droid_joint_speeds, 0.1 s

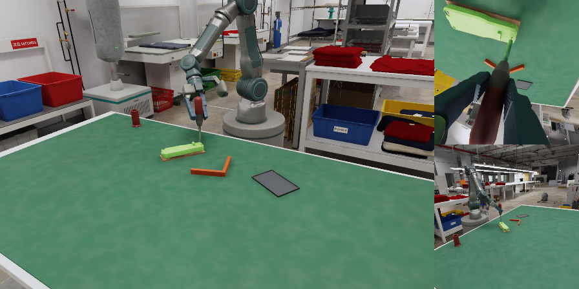R joints 25 4 133 64 50 -121, 467 -13 161, 46 54 -70, -77 64 -1, 32. Torso joints 14. Base. Camera 1442 656 588, -77 -48 -43, -52 86 -2

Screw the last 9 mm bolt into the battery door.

[0.00, 0.02, 0.01, 0.02, -0.01, -0.04, 0.78, 0.000, 0.000, 0.000, 0.00]
